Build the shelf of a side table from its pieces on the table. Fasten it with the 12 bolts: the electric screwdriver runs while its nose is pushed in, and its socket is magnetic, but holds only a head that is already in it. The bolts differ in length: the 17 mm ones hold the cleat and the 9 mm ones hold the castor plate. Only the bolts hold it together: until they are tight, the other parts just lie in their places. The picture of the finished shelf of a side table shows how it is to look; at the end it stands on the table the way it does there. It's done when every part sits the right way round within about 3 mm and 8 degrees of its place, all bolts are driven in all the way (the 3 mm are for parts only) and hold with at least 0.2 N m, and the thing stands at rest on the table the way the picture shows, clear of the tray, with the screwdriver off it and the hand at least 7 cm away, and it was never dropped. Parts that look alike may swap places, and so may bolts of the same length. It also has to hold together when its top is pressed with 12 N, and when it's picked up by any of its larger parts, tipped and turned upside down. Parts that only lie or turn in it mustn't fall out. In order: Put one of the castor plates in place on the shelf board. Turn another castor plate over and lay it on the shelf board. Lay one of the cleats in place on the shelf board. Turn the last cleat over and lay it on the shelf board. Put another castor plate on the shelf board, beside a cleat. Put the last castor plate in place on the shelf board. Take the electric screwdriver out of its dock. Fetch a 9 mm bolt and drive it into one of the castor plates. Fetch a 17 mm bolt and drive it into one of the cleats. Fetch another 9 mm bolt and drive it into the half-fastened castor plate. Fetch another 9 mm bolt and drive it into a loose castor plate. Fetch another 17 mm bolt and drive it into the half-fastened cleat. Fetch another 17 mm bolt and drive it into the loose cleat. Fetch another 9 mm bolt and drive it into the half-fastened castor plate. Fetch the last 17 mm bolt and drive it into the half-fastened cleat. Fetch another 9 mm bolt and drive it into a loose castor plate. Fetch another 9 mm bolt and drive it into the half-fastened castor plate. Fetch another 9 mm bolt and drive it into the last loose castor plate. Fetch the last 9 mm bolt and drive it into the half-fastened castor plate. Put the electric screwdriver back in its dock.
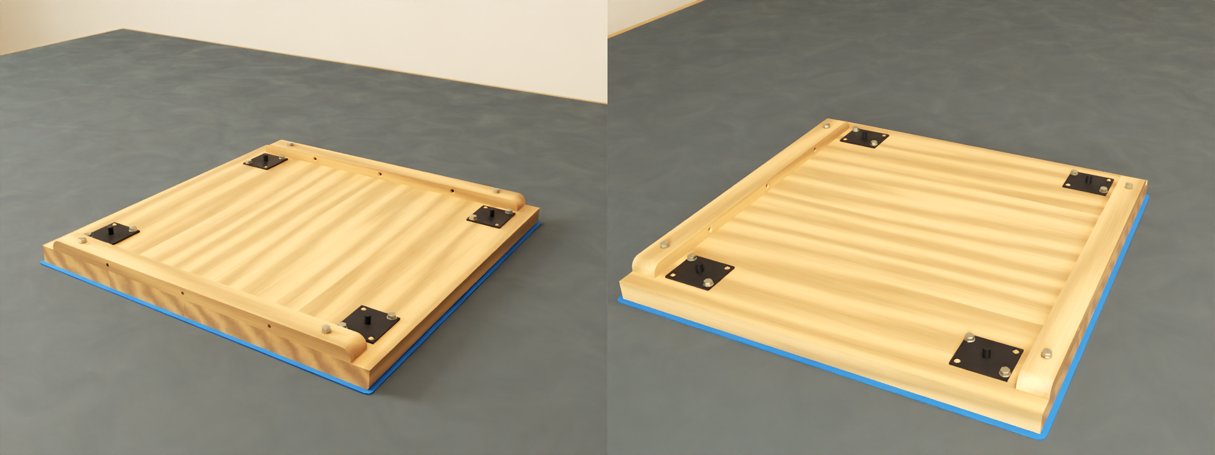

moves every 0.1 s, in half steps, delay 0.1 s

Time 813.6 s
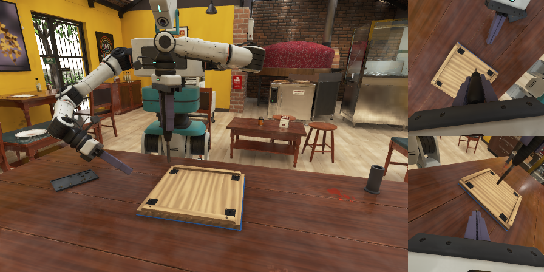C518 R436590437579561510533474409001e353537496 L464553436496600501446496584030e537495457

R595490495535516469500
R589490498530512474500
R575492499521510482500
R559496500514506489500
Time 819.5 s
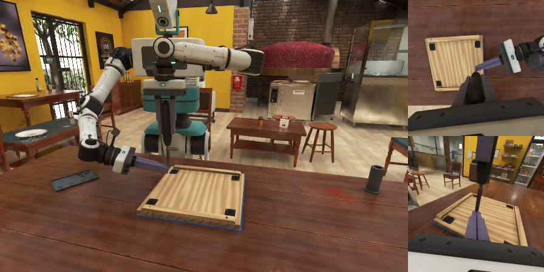C518 R466586435594532514514500401001e374546491 L463557435496600497400497505030e537498457

L498498500502504500500
L498498500502530500500
L500498502502538502500
L500498502502538502500
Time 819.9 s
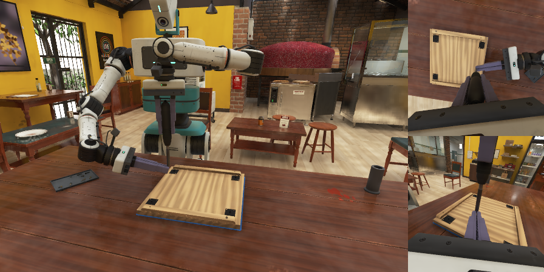C518 R466586435594532514515500401001e374546491 L463557434497600496400497497030e536498457

L500498502502536502500
L500498502502536500500
L500498502502536500500
L500498502502522500500
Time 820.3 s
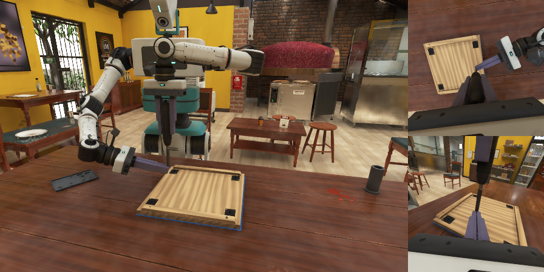C518 R466586435594532514515500401001e374546491 L463557435496600497403497525030e537498457

L502500502502502502500
R500500500 L500500502502490502500
L500500502502488500500
L498498500502492500500
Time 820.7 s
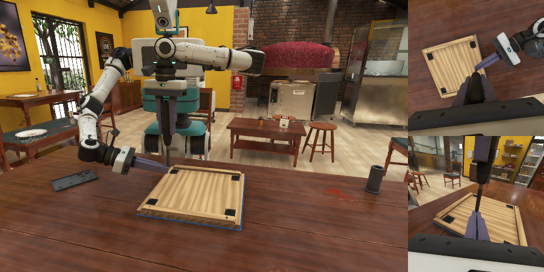C518 R466586435594532514515500401001e374546491 L463557435495600498405496531030e538498457

hold
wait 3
L500500502
hold
L500500502502500500500
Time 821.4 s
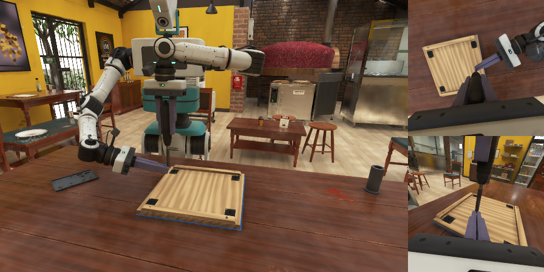C518 R466586435594532514515500401001e374546491 L463557435495600498404496528030e537498457

hold
hold
R502500500500500500514
R502500500500500500507
hold
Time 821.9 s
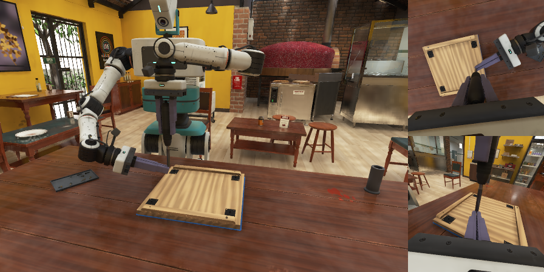C518 R466586435594532514515500401001e374546491 L463557435496600498404497527030e537498457

hold
hold
hold
R498500500 L500496500
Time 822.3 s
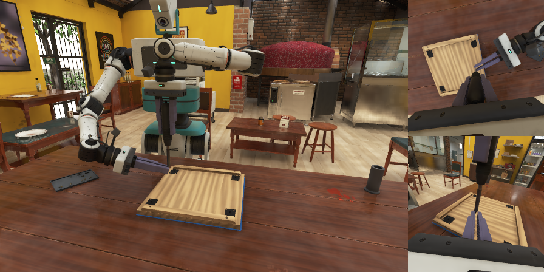C518 R466586435594532514515500401007e374546491 L463557435496600498404496528030e537498457

R494500499 L504494499
R489500498 L509490496
R475500498494500503500 L521488490500506500500
R457502500489498508503 L533490482500512500500
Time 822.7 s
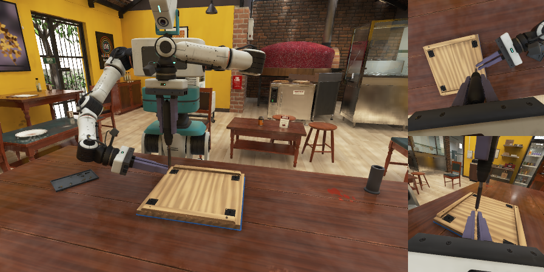C518 R465586435594532514515499401007e374545491 L464556435496600498404496528030e538498457

R440506503479496518500 L548496471500516500500
R426508505468494526500 L562504460500522500500
R412510508462490535500 L571508455500526500500
R402512511455484543500 L577510452500528500500
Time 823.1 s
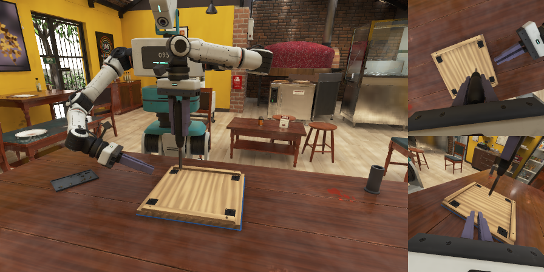C518 R450588436587549509520483403010e362542494 L476556428495600499409496542030e545497459

R399512512453480545500 L578512449498528498500
R396512509456478547500e433444522 L580512447498528498500
R394510511460476550500 L582512447500530500500
R393506513464472551500 L584514448500530500500
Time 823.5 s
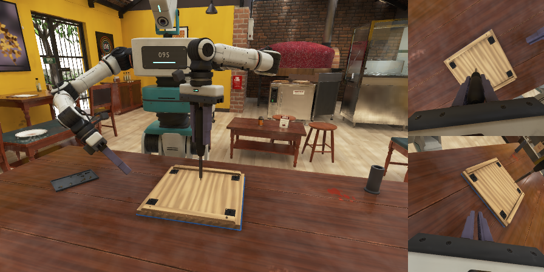C518 R428592439563578497544462419010e345532500 L494559417496600500421496561030e553498463

R393506515469470552500 L582516449498528498500
R395506515471468554500 L578516445498528498500
R395504515475466555500 L566518449500526500500
R397500514479466555500 L553520456500522500500
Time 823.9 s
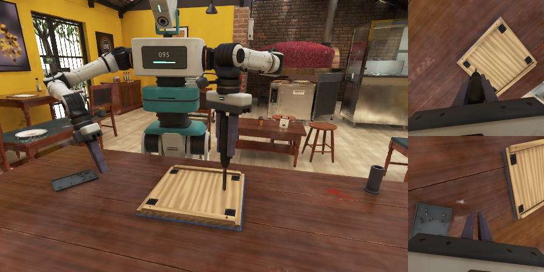C518 R404595443529595486575469442010e335522505 L513563405496600501436496577030e557499466

R407502515485470550500 L539520469498518498500
R423510510490474545500 L525520481498512498500
R442518506492482534500 L512516490
R462524503496488521500 L503512495
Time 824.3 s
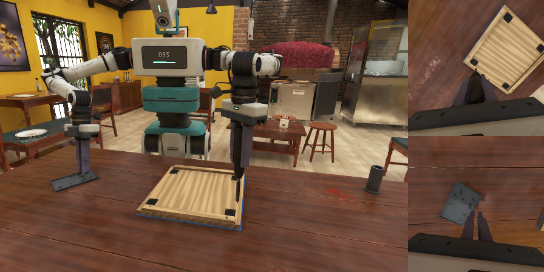C518 R384598446498598478593494463010e331517508 L521568400496600501445497583030e556500465

R478524502498494513500 L498506498
R492518499
R500512500
hold
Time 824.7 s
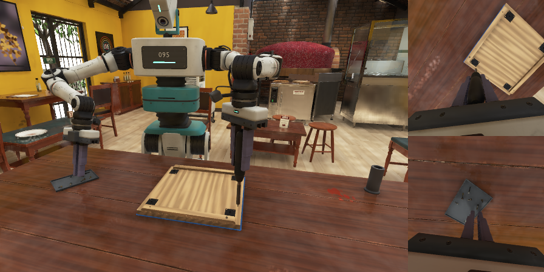C518 R379602446491597476594501467010e331518509 L521570399496600501445497584030e555501465

hold
hold
hold
hold
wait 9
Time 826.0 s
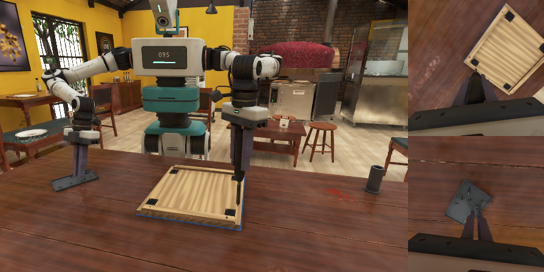C518 R379602446491597476594500467010e332518509 L521570399496600501445497583030e555501465

hold
hold
hold
hold
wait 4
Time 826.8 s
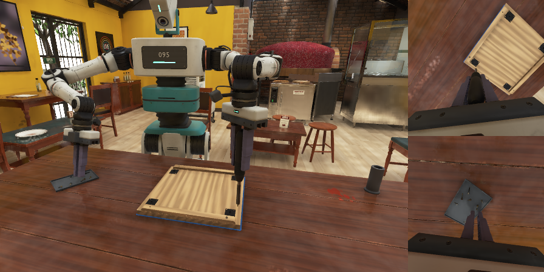C518 R379602446491597476594500467010e332518509 L521570399496600501445497583030e555501465

hold
hold
hold
hold
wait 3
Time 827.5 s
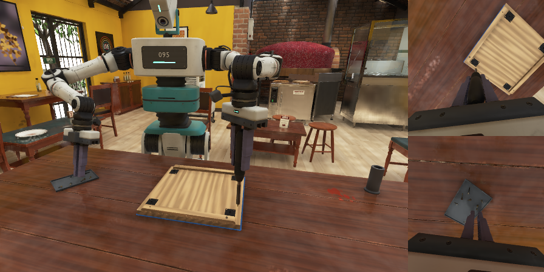C518 R379602446491597476594500467010e332518509 L521570399496600501445497583030e555501465

hold
hold
hold
hold
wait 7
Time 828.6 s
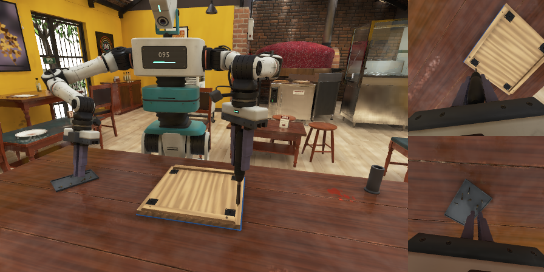C518 R379602446491597476594500467010e332518509 L521570399496600501445497583030e555501465

hold
hold
hold
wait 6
R501504504500502500500 L496500499
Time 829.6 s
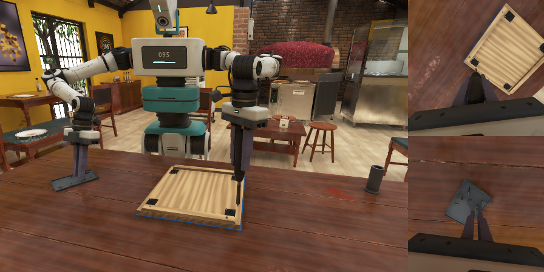C518 R379602446491597476594500467010e332518509 L521570399496600501445497583030e555501465

R503510508500504500500 L493502497
R506514509500506500500 L489502496
R503516508500506500500 L489502496
R501516506 L491504497
